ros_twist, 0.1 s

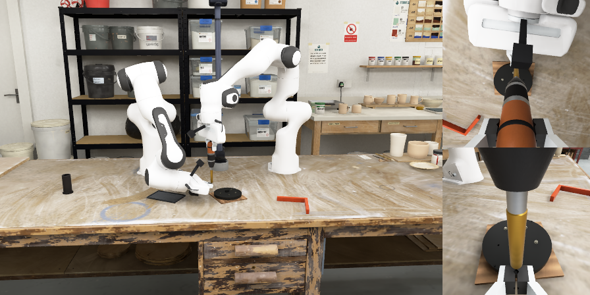R 460 -72 67, -29 92 -25, 96 30 0, 2. L 457 -61 241, 0 0 -100, -91 -41 0, 32. Camera 2013 -113 618, -97 6 -24, 6 100 0

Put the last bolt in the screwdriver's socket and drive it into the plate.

right_twist: {linear: {x: 0.000, y: 0.000, z: 0.000}, angular: {x: 0.00, y: 0.00, z: 0.00}}
right_gripper: {position: 0.000}
left_twist: {linear: {x: -0.011, y: 0.000, z: 0.010}, angular: {x: 0.02, y: -0.07, z: 0.26}}
left_gripper: {position: 0.000}
